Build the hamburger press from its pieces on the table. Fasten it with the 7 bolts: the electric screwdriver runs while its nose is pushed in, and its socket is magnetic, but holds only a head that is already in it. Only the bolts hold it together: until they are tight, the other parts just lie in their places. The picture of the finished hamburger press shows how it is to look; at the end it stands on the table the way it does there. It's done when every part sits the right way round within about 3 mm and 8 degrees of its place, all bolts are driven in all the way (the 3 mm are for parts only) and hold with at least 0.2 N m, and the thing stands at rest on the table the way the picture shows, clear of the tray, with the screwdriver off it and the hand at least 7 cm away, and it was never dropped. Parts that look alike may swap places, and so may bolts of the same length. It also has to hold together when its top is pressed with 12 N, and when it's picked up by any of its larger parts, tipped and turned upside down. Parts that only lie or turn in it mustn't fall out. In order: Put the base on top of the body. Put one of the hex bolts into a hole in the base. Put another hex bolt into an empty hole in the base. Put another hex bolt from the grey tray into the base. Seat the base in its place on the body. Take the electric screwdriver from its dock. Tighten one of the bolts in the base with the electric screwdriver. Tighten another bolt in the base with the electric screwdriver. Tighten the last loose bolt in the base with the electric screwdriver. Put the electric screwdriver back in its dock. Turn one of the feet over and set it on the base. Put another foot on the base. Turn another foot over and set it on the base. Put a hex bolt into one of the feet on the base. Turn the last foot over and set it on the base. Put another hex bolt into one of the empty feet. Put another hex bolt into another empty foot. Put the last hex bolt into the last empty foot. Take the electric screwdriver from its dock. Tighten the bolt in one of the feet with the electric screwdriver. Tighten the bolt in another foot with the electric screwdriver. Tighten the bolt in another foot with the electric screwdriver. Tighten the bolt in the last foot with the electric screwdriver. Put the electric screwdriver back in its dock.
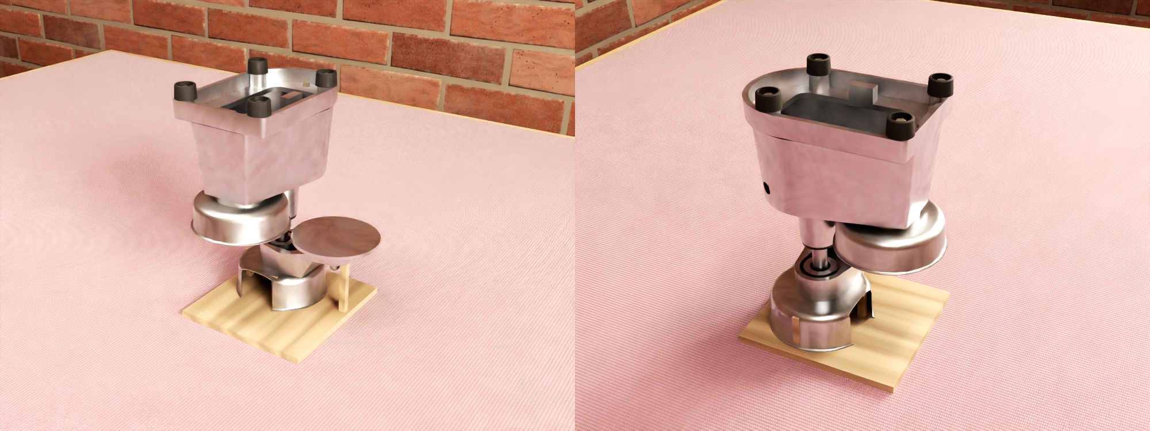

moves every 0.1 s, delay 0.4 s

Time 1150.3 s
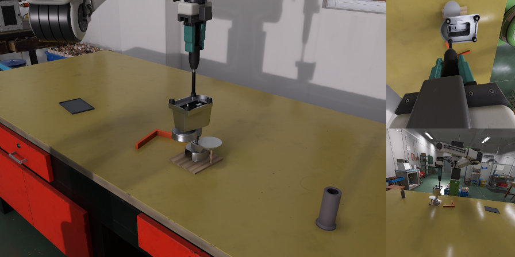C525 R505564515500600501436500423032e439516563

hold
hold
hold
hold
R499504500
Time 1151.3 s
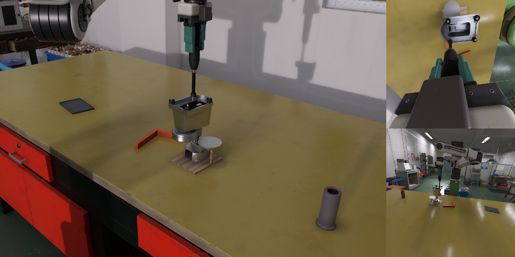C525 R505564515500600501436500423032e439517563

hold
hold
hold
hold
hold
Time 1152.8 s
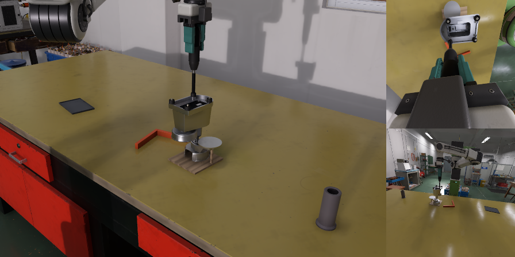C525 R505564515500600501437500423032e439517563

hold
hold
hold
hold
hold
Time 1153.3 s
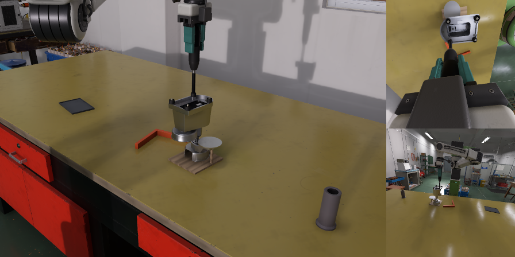C525 R505564515500600501437500423032e439517563

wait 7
R500499500
R500495500
R500491500
R500488500
R502486498
R506488496
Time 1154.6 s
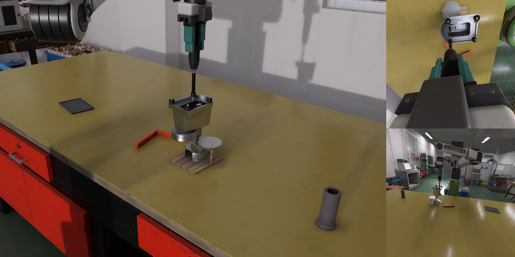C525 R505563515500600501436500423032e439517563

R505491496
R502495497
R500498499
hold
hold
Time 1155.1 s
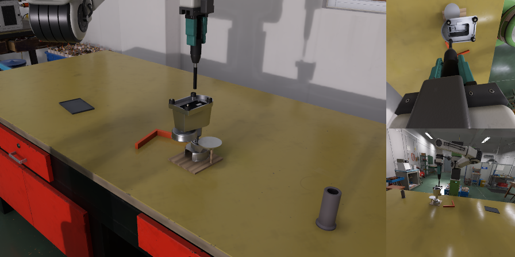C525 R506558514500600500436500423032e441514562

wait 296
R500499500
Re499496500
hold
Re499495501
R500500500e500495502
Re500493502
Re500493502
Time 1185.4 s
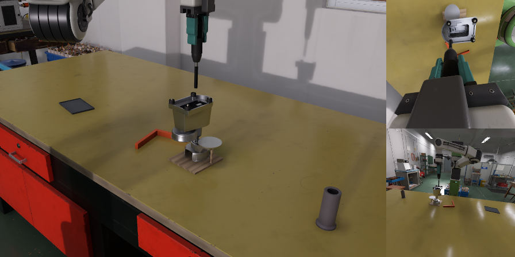C525 R506558514500600500436500423032e441513562

Re500492502
Re500491502
Re500491502
Re500491502
Re500490502
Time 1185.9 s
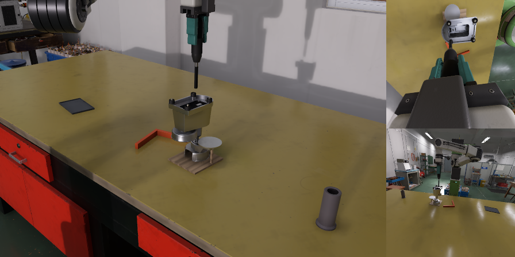C525 R507558514500600500436500423032e441509563

Re500489502
Re500490502
Re500490502
Re500490501
Re500490501
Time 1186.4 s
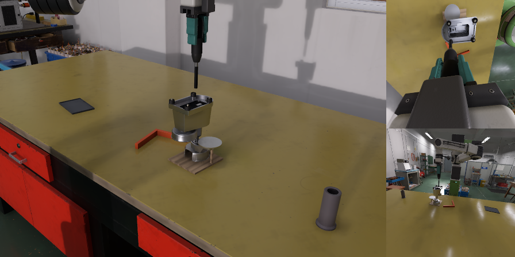C525 R507558514500600500436500423032e442504564

hold
Re500492501
hold
Re500491501
hold
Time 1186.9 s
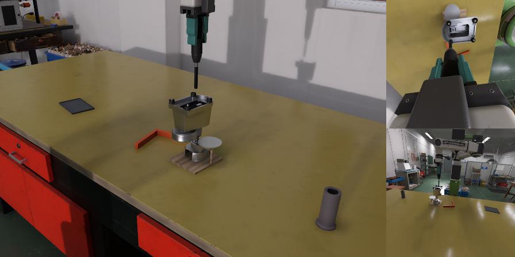C525 R506558514500600500436500423032e442500565

R500497500e500492500
hold
hold
hold
hold
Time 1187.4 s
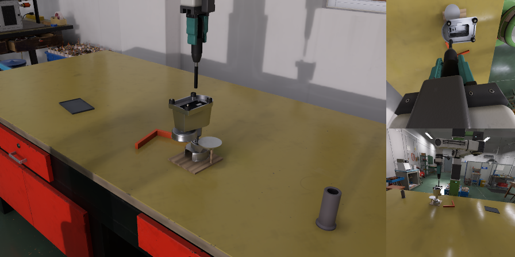C525 R506558514500600500436500423032e442497565

hold
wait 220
Re500512500
Re500527500
Re501535499
Re502534497
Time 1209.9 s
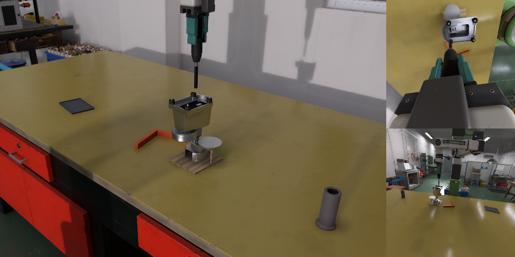C525 R506558514500600500436500423032e442496565

R500498499e503534495
Re503534493
Re502532490
Re502533490
Re502533490
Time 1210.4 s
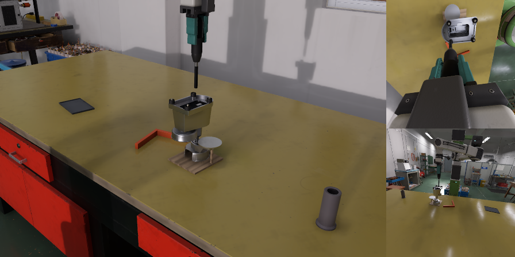C525 R506558514500600500436500423032e443513564

Re502532490
Re502533490
Re502533490
Re502533490
Re502533490
Re502533490
Re502533490
Re502533490
Re502533490
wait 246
R499498499
R493498493e497490501
R486497486500499500500e495482502
R479498480500498500500
R475499476500497500500e497496501
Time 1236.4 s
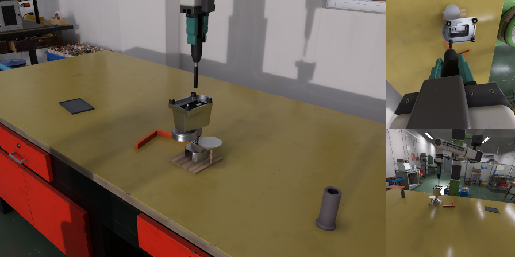C525 R506558514500600500436500423032e443514564

R476499476500497500500
R478500477500497500500
R482501482
R487499488e501498500
hold
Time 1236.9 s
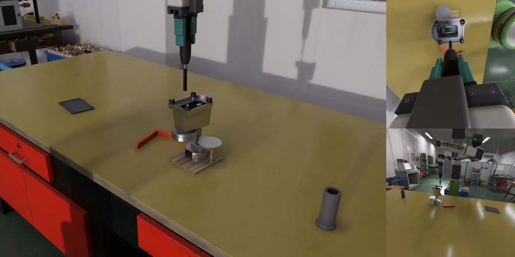C525 R496557503500600501439501420032e442509565

hold
R500499500
hold
hold
hold
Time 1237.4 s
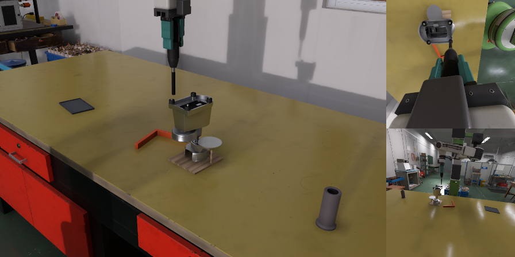C525 R490558498500600501441501419032e443509564

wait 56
R498502500
R496505501
R496506501
R498505501
R499503500
R499501500
hold
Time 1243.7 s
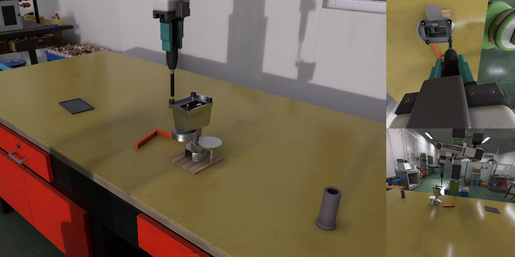C525 R489560499500600501441500419032e441511565

hold
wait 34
R500501499
R500503499
hold
hold
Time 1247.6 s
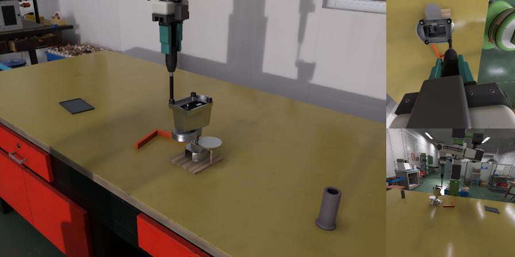C525 R489561499500600501441501420032e441512565

hold
hold
hold
hold
hold
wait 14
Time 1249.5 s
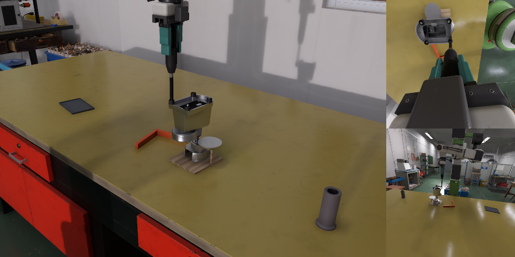C525 R489562499500600501441501420032e441512565

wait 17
R500500500
R501500501
hold
R500500501
R500500501500500500500
hold
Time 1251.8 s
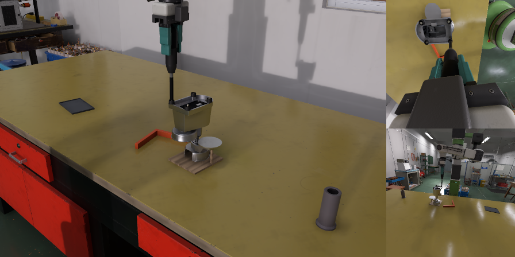C525 R489562499500600501441500420032e441512565

hold
hold
hold
hold
hold
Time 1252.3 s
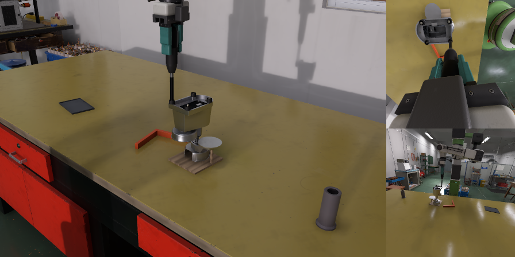C525 R489562499500600500441500420032e440512565

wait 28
R500498500
hold
hold
R499498500
hold
hold
hold
hold
hold
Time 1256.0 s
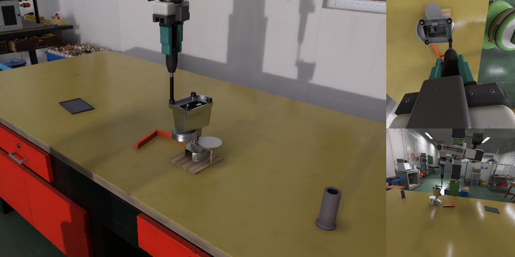C525 R489562499500600500441500420032e440512565

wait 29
R500500500
R500501500
hold
hold
hold
hold
hold
hold
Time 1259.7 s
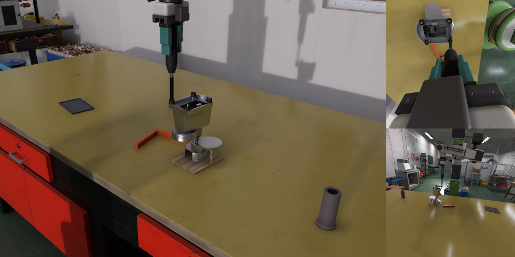C525 R489562499500600500441500420032e440512565

hold
hold
hold
hold
hold
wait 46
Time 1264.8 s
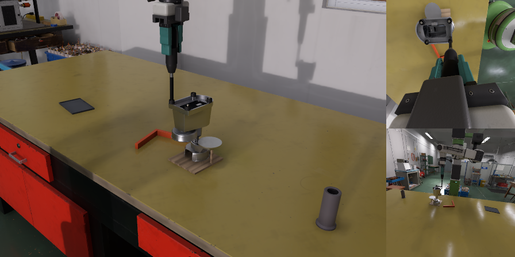C525 R489562499500600500441500420032e440512565

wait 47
R500500500
hold
R500501500
R500502500
R500503500
R500503500
R500503500
hold
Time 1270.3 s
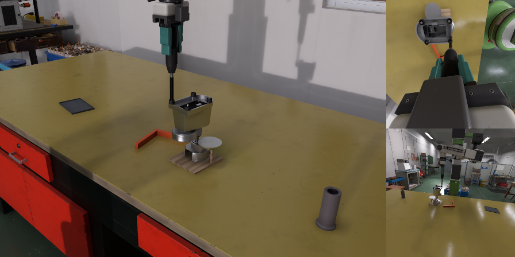C525 R489562499500600500441500420032e440513565

hold
hold
R500503500
hold
hold
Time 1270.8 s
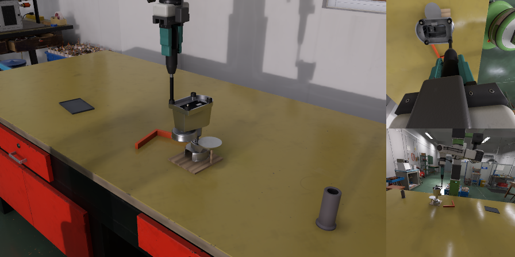C525 R489563499500600500441500420032e440513565

hold
hold
hold
hold
R500503500
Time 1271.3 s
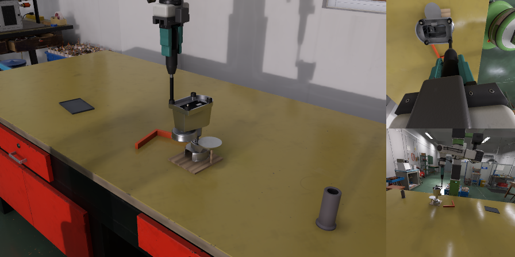C525 R489563499500600500441500420032e440513565

hold
hold
hold
R500503500
hold
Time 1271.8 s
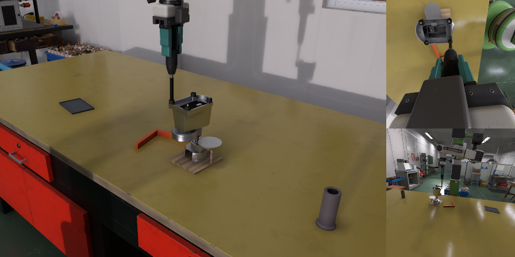C525 R489563499500600500441500420032e440513565

R500503500
hold
R500503500
hold
hold
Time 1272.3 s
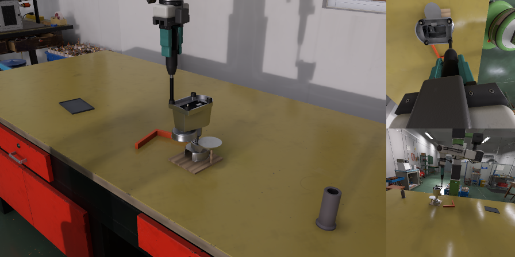C525 R489563499500600500441500420032e440513565

hold
R500503500
hold
R500503500
hold
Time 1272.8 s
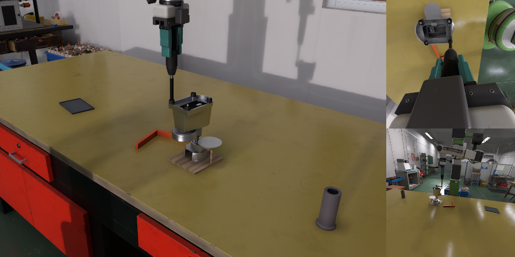C525 R489563499500600500441500420032e440513565

hold
R500503500
hold
R500504500
hold
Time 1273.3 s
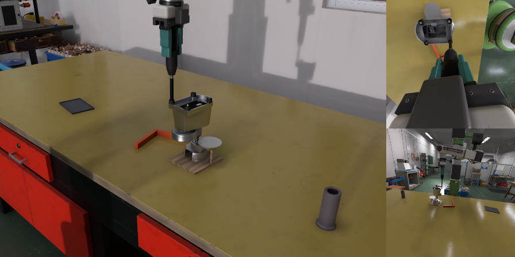C525 R489564499500600500441500420032e440514565

hold
hold
hold
hold
hold
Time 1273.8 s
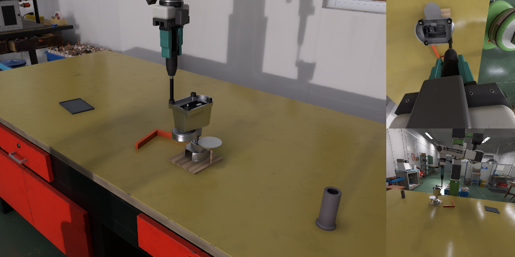C525 R489564499500600500441500420032e440514565

hold
hold
hold
hold
hold
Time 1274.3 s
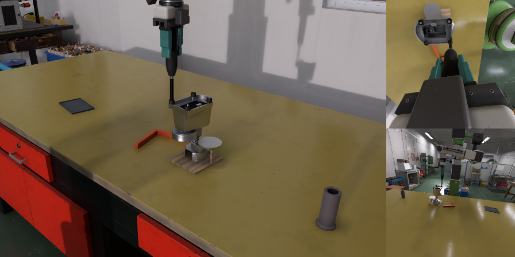C525 R489564499500600500441500420032e440514565

hold
hold
hold
hold
hold
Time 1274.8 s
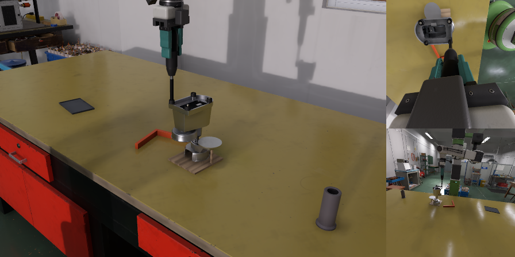C525 R489564499500600500441500420032e440514565

hold
hold
hold
hold
hold
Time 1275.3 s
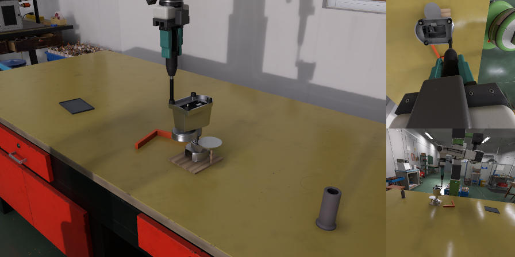C525 R489564499500600500441500420032e440514565

hold
hold
hold
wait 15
R500498500
R500493500
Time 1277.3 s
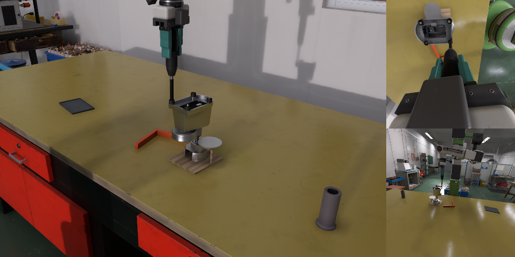C525 R489564499500600500441500420032e440514565

R500491500
R501488499
R504486497
R506487495
R504492496
hold
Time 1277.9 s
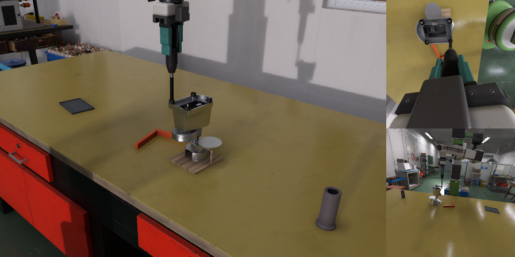C525 R489561499500600500441500420032e440512565

hold
R500499500
hold
hold
hold
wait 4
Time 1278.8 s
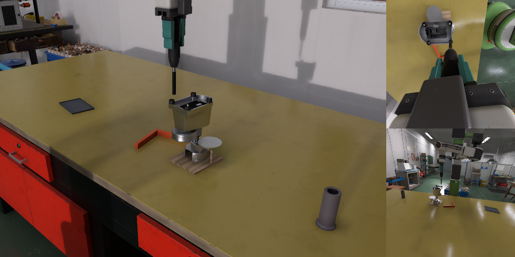C525 R491558498500600500441500420032e444510564

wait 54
R502498497500502500500
R506498494500505500500
R511498489500510500500
R516498483500514500500e528496493
R518499481500515500500
R518500481500514500500
R516501484500510500500
R512500487500505499500
R507500492500502499500
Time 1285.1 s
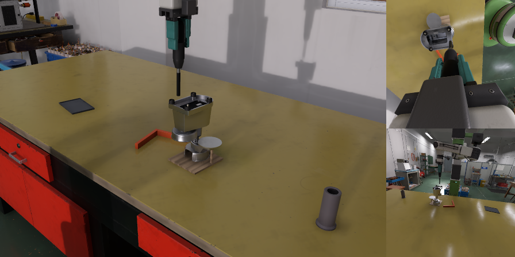C525 R496557492499600500428500430032e455509561

hold
hold
hold
hold
hold
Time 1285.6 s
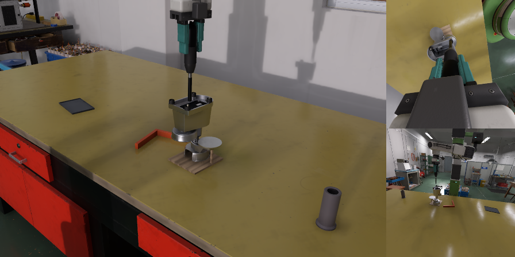C525 R503558486500600501420500440032e464509557

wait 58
R499500500
R497503503
R495505505
R495505505
R497504504
R499502502
hold
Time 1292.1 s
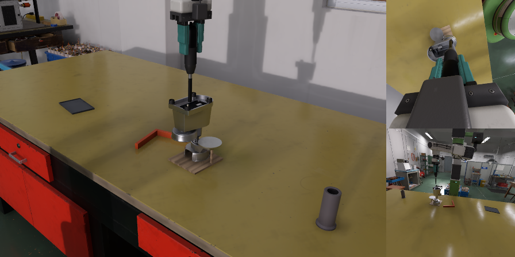C525 R502559487500600501420500440032e462510558

R500500500
hold
hold
hold
hold
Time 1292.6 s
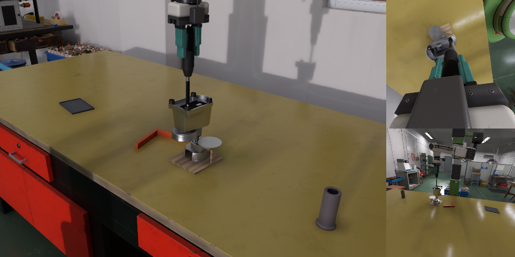C525 R501561488500600500420500440032e460511559

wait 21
R500498499
hold
hold
hold
hold
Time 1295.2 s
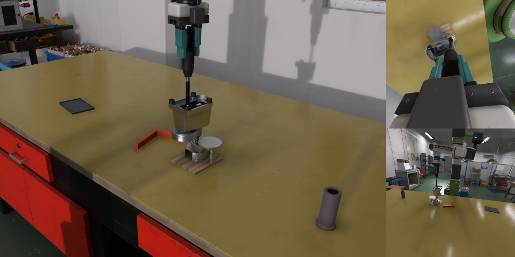C525 R501561488500600500420500440032e460511559

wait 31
R500501499
R500502499
hold
hold
R500499500
hold
hold
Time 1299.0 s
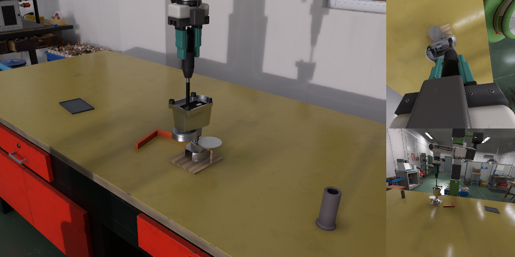C525 R501562488500600500420500440032e460512559

hold
hold
hold
hold
hold
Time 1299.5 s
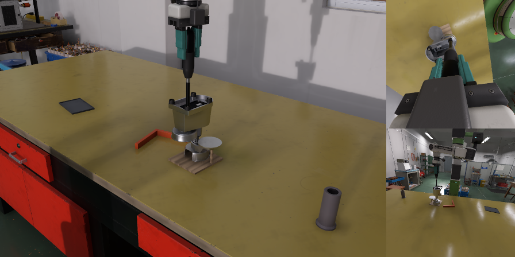C525 R501562488500600500420500440032e460512559

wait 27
R501499499
hold
R500499499
R500499499
hold
hold
hold
hold
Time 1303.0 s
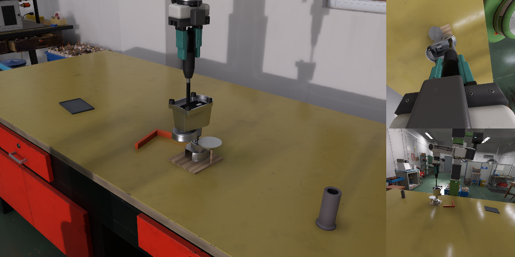C525 R501562487500600501420500440032e461512558

hold
hold
hold
hold
hold
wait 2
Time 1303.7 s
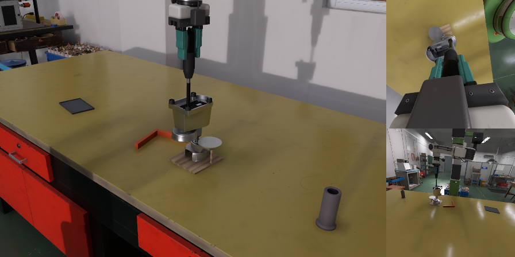C525 R501562487500600501420500440032e461512558

hold
hold
hold
hold
hold
hold
hold
hold
hold
hold
hold
hold
hold
hold
hold
hold
hold
hold
hold
hold
hold
R500500500
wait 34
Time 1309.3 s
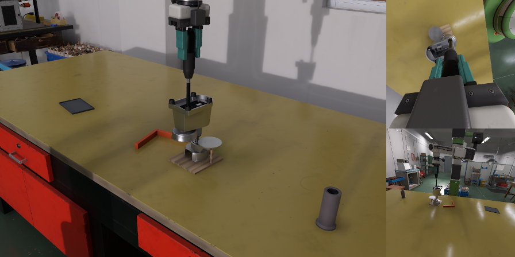C525 R501562487500600501420500440032e461512558

hold
hold
hold
hold
hold
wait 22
